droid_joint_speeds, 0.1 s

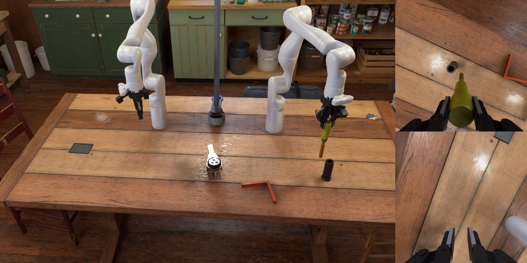R joints -17 3 -15 107 0 70 -65, 370 -340 1051, 0 1 -100, -92 -38 0, 20. L joints -17 16 10 83 -3 80 3, 451 514 1089, 1 1 -100, 42 -91 -1, 34. Camera 1814 137 2060, -79 -11 -60, -11 99 -4

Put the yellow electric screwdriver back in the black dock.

[0.00, 0.00, 0.00, 0.00, 0.00, 0.00, 0.00, 0.76, -0.17, 0.12, 0.09, -0.12, -0.05, 0.00, 0.07, 0.77]
